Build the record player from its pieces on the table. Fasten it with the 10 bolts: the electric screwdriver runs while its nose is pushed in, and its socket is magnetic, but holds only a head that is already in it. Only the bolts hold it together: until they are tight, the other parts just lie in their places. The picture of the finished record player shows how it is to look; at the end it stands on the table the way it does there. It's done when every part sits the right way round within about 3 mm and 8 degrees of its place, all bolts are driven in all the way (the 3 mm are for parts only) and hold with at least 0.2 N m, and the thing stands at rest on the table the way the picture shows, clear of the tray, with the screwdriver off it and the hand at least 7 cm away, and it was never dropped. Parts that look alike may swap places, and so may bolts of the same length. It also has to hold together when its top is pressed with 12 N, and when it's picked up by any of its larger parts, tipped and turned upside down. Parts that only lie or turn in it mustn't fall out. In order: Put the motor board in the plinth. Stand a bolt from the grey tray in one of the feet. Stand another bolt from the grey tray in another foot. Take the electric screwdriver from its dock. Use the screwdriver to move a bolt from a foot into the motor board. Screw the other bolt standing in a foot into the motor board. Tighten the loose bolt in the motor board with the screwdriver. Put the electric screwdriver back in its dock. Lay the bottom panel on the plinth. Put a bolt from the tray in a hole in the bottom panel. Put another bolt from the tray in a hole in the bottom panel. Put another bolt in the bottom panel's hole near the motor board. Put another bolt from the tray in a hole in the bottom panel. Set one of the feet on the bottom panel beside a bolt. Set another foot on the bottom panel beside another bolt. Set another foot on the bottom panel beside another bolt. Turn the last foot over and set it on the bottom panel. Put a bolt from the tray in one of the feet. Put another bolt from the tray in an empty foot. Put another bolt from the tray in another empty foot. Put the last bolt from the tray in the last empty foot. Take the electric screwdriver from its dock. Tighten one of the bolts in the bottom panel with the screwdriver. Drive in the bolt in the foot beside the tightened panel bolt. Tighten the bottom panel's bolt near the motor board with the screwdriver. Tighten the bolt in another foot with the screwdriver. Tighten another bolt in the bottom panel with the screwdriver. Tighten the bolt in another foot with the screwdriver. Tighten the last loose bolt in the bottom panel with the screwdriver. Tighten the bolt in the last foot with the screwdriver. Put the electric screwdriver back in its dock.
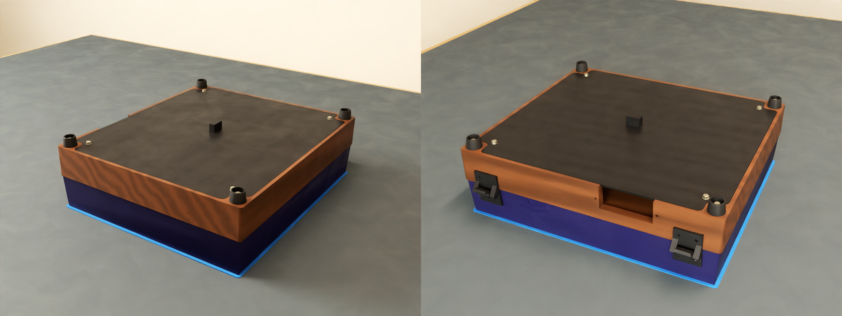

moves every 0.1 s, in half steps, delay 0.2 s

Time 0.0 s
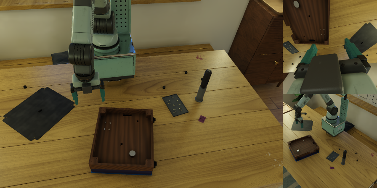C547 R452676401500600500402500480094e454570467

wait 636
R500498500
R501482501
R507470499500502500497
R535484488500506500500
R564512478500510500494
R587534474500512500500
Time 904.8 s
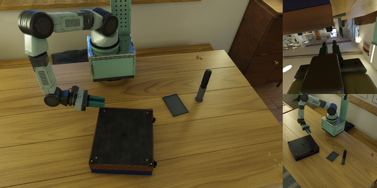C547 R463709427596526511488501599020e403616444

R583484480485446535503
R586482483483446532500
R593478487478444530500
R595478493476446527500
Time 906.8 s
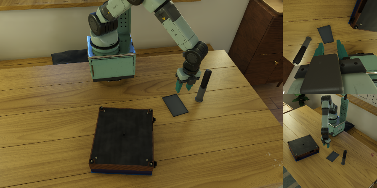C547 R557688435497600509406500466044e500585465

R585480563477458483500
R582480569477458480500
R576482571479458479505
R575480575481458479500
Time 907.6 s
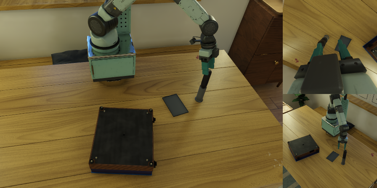C547 R590680461524595482442500419053e508580485

R509526510
R500518500
hold
hold
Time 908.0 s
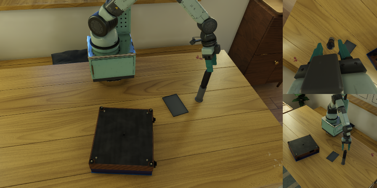C547 R595684468532593482452500412053e511581488

hold
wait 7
R500504500
R500520500
R499538499
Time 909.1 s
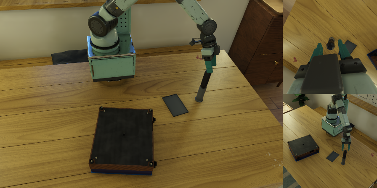C547 R595684468532593482452500413053e511582487

R499552499
R500558500
R501566501e531530499
R501562501
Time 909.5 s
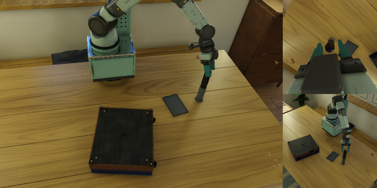C547 R595692468532593482451500413053e514584487

R500550500
R501536501
R500516500
hold
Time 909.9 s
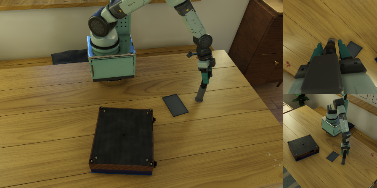C547 R595704468532593482451500413053e520590488

hold
R500500500500500500460
R500500500500500500460
R500500500500500500460
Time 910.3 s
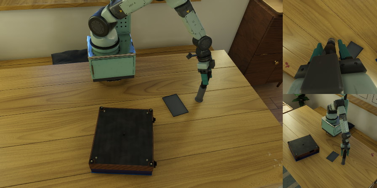C547 R595705468532593482451500413053e521591488

R500500500500500500462
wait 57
R500488500
R499466499
R500438500
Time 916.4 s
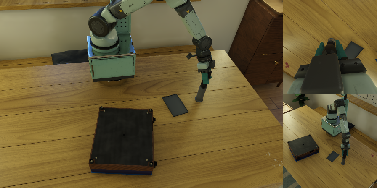C547 R595705468532593482451500413038e521591488

R500412500
R501394501
R501384501
R492394491500502500500
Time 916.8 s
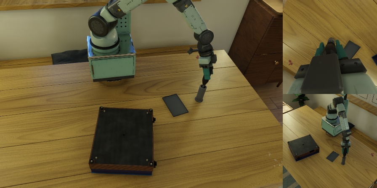C547 R595695468532593482451500413038e516586487

R476408470499508499500
R455438446500512500500
R438474430500516500500
R424498420500520500500
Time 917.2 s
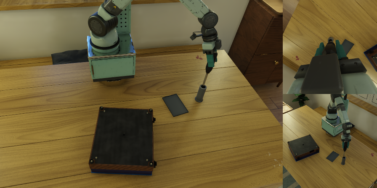C547 R593673466532593481449500414038e505577487

R421506426500522500500
R418504428500522500500
R413502432500522500500
R405502432500522503500
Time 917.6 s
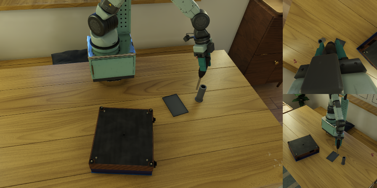C547 R579671451530593477439500421038e496572485

R405502435501522501500
R403506439500522500500
R400508447500522500500
R396508456499524501500
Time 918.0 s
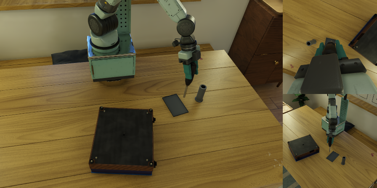C547 R560672437525593473427500432038e487569484

R392506457500524503500
R393506461500524500500
R394506468501524501500
R402506474500524500500
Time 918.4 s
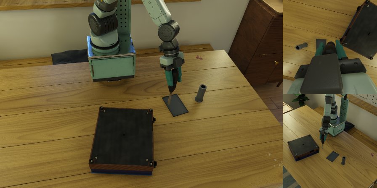C547 R539674427520593469417499444038e480566485

R419504481500518500500
R443508487500512500500
R471516494501506501500
R490516498
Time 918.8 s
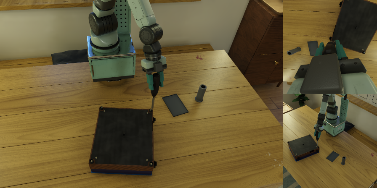C547 R519675421515593466409500458038e473564486

R497510500
hold
hold
hold
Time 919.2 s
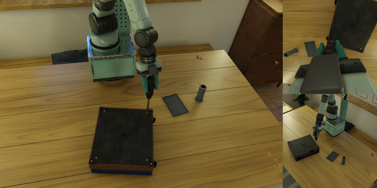C547 R515678421514593466408499461038e473564485

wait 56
R500500500
R500502500
R500504500
R501506501
R501506501
